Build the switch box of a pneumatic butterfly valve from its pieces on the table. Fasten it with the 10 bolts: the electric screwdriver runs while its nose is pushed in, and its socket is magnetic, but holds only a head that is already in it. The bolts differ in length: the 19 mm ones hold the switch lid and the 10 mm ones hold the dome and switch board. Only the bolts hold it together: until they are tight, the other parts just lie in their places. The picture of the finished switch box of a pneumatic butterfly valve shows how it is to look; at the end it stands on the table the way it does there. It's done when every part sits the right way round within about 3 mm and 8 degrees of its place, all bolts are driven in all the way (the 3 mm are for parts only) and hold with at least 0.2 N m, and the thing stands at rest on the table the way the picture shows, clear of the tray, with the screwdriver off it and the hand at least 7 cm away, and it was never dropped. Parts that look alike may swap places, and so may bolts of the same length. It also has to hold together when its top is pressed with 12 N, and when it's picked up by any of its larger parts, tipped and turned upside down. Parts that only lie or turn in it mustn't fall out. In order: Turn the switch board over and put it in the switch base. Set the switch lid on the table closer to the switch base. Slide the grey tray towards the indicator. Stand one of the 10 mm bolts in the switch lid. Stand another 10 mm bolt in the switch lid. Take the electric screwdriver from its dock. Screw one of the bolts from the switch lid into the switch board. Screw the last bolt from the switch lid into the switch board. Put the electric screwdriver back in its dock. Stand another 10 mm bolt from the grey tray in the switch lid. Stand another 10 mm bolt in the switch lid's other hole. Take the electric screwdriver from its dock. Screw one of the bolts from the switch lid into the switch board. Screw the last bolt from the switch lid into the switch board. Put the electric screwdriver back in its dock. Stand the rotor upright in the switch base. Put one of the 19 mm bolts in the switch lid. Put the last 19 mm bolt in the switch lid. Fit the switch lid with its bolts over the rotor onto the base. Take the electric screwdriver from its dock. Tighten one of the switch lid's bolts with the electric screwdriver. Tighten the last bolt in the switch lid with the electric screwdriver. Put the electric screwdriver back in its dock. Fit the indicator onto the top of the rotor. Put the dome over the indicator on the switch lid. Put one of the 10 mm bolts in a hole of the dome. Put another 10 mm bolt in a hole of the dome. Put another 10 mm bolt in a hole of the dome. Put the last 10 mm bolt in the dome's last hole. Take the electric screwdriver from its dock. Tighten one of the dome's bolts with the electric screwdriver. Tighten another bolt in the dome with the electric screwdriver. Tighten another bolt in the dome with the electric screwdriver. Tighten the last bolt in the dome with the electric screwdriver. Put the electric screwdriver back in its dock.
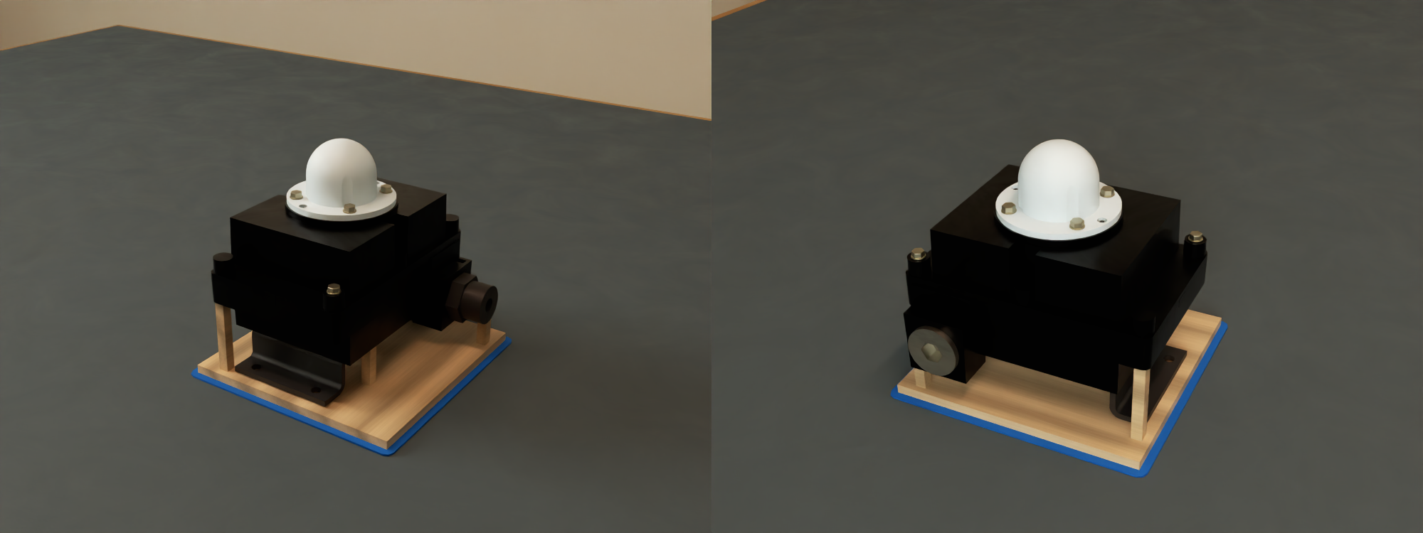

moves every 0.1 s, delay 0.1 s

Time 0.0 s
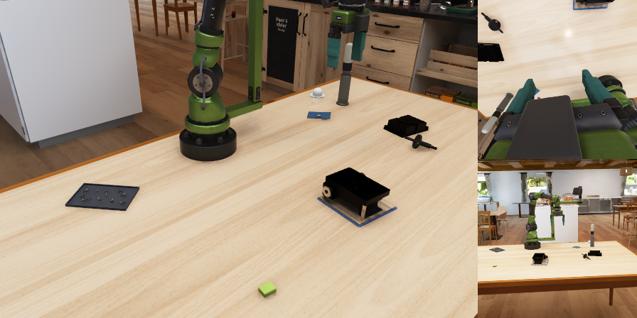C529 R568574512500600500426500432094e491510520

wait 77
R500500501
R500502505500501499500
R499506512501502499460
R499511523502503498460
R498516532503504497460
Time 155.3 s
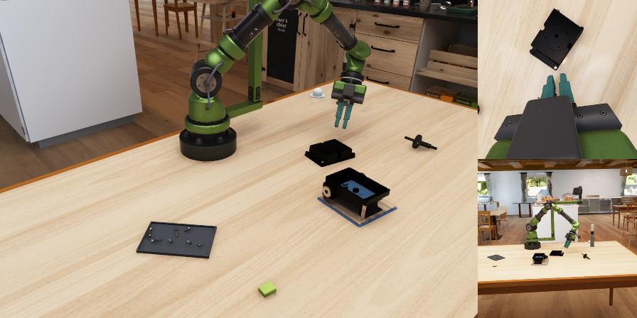C529 R575627532479588457404490527012e530532529

R505483521509484503540
R505483520509483503500
R506484520509483503500e496496495
R506485520509483502500
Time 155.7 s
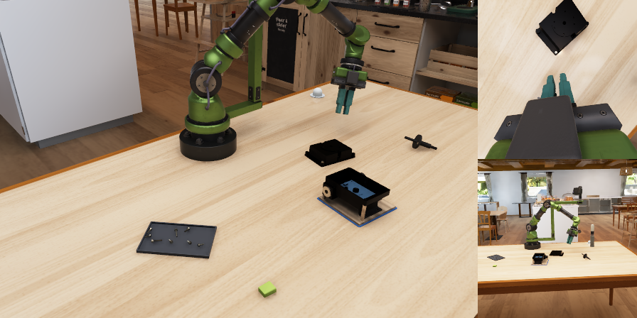C529 R578619541484592465401484501018e527529529

R506486520508484502500
R507486521508483501500
R506486521508483501500
R506486520508483501500
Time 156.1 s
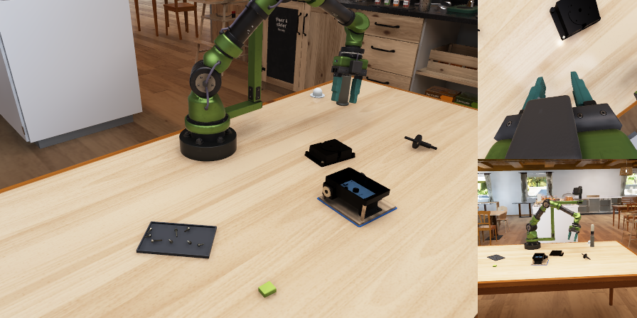C529 R580613550490596473405483474052e526527527

R505486520507483500500
R506486519507482500500
R506487520507482499500
R506487520507482499500
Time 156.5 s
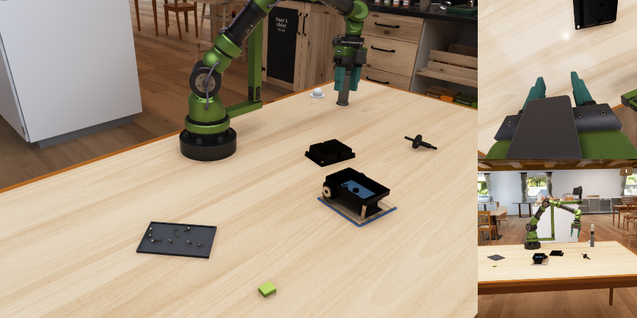C529 R583607558495598482416486448052e524526527

R506486520506482499500
R506487520506482498500
R505488521506482498500
R505487520505483498500
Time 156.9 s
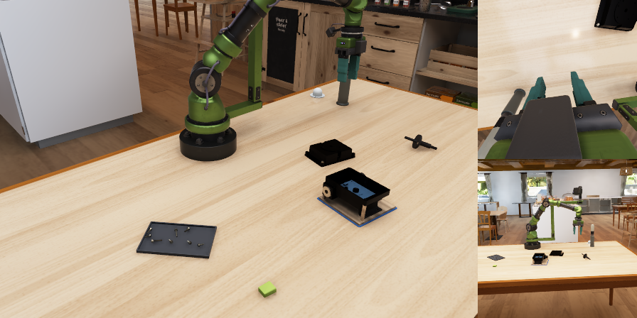C529 R585601567501600490432494427052e524526527

R505487520505483497500
R506489520505482496500
R506489520505482496500
R506489520505482496500
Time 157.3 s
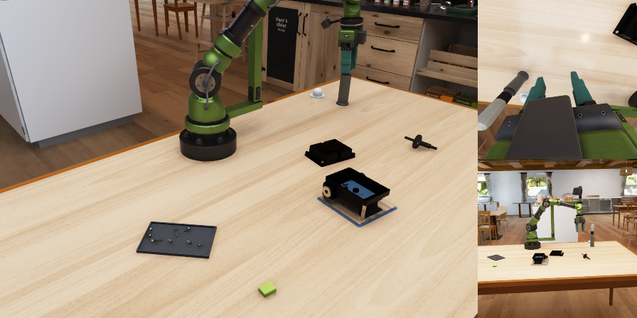C529 R587596576507600499454502411052e524526528

R506489520504482496500
R505490519504482495500
R504489520504482495500
R505489519503482494500e504503499
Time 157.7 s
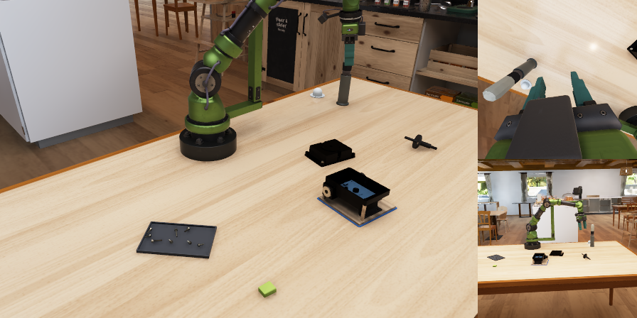C529 R590591584513599508480510403052e524526528

R505490521503482494500
R506491520503483494500
R506490522503483493500
R506490521503483493500
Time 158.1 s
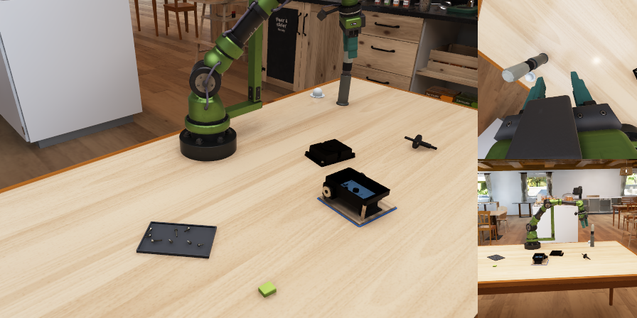C529 R592587593518597516507515401052e526528529

R506490521502482493500
R507490520502483492500
R506491521502483491500
R506492520502483491500
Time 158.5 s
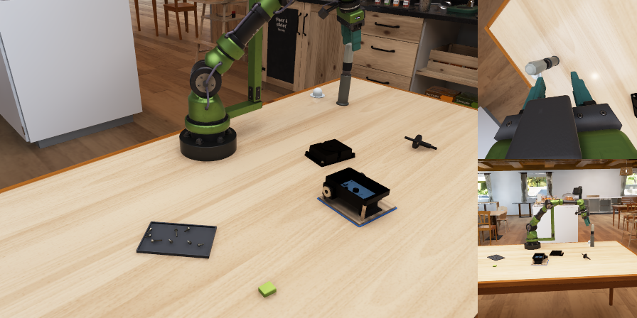C529 R594582602524594524534515407052e528529531

R506491520501483491500
R506491520501484491500
R505492521501484490500
R505494521501484490500
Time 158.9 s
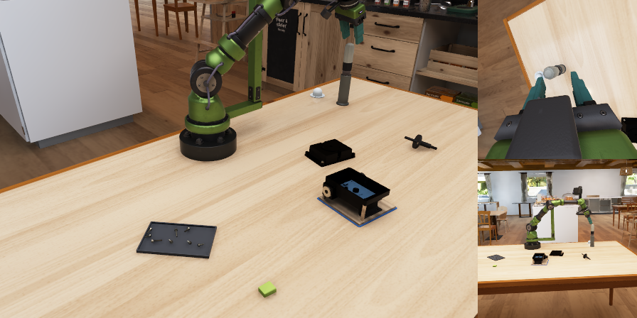C529 R597579611529590533558511419052e529531533

R505495520500485490500
R504498516500488492500
R503500511500491494500
R502502506500495496500
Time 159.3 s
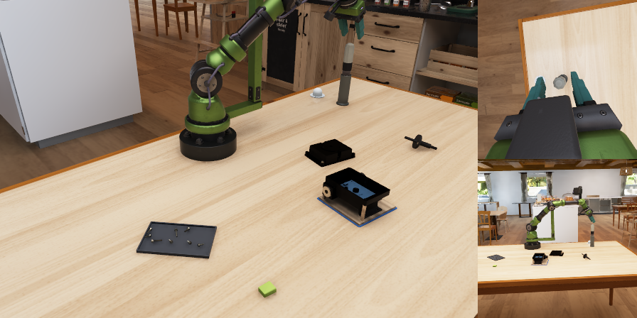C529 R598577619533586539574502433052e531533535

R501502503500498498500
hold
hold
hold
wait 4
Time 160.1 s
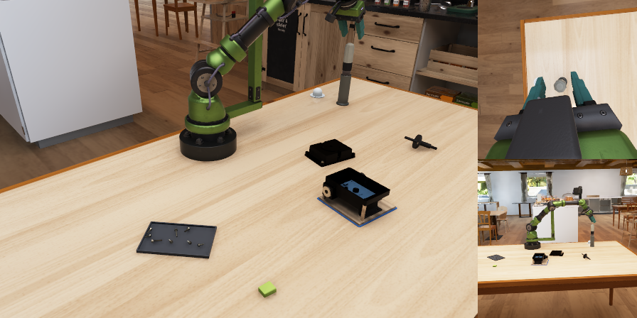C529 R599578620534585540576500435052e531534536

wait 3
R500501500
R500504500
R500508500
R500514499
R501520499500499500500
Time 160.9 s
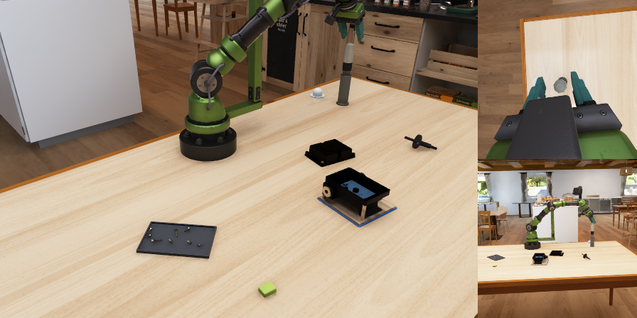C529 R599580620534585540576500435052e531534535

R500527500
R499531501e508508495
R500530501
R501527500
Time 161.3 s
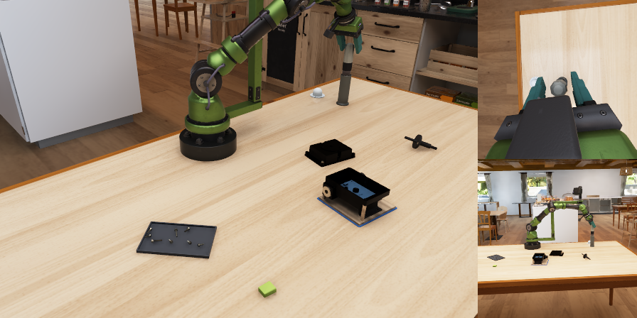C529 R599592620534585540577500436052e534536534

R500520500
R500514500
R500508500
R500504500
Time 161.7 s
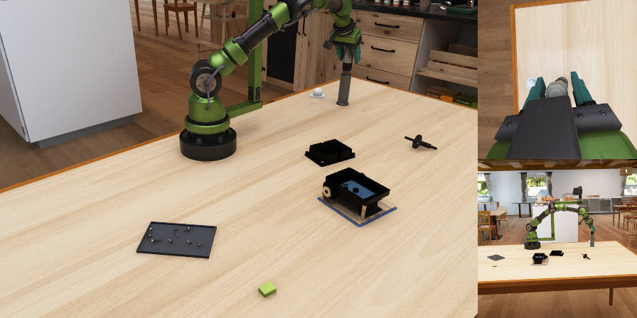C529 R599600620534585540577500436052e536539533

hold
hold
R501500500500499500460
R501500500500499500460
R500500500500500500460
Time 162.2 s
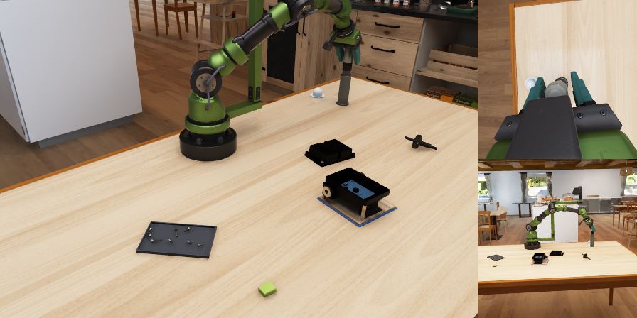C529 R599601620533585541577500436052e536539533

hold
hold
R500500500500500500461
hold
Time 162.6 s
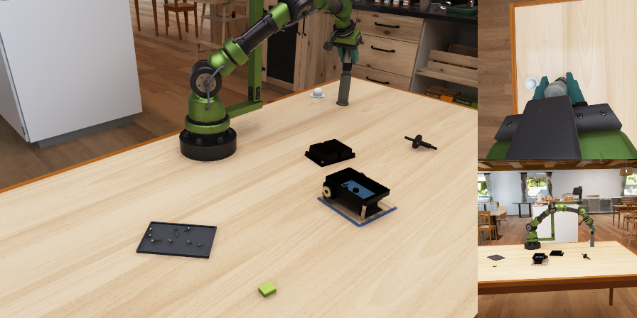C529 R599601620533585541577500436035e536539533

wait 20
R500499500
R500496500
R500489500
R501480500
R500471501
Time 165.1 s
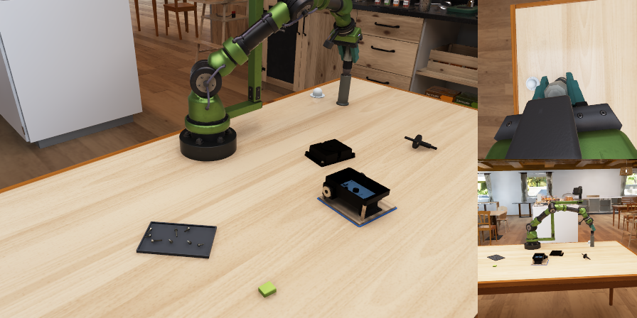C529 R599598620533585541577500436035e536539533

R499463501
R499458500
R500455498
R499458496500501500500
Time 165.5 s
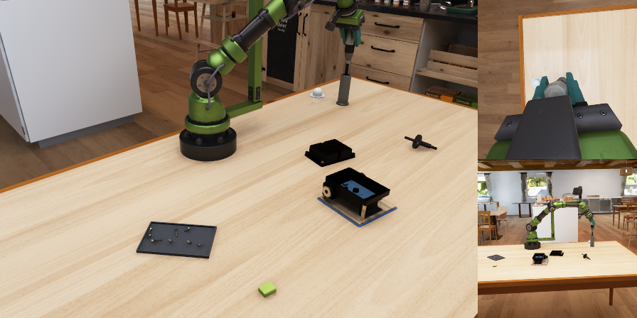C529 R599582620533585540577500436035e533535534

R497462492500503501500
R496473483499507502500
R494484475499510503500
R492496465498514504500
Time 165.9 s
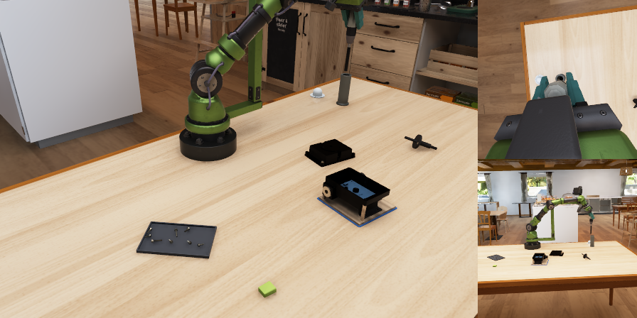C529 R598568615534586537572501431035e528531535

R491504458497516504500e482482476
R490508456497518504500
R489509456498519504500
R489510456498519503500
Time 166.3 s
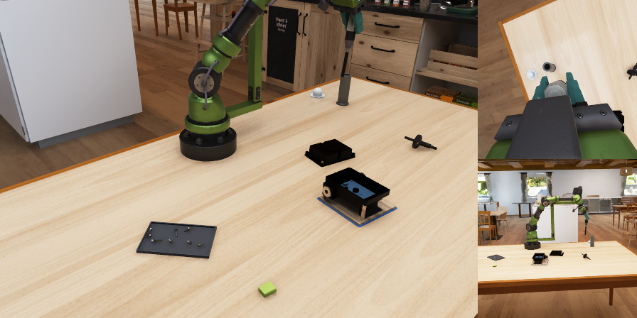C529 R594570597537589526553502415035e521523526

R489512456498518502500
R490512456498519502500
R491512455498519502500
R490512454498519501500
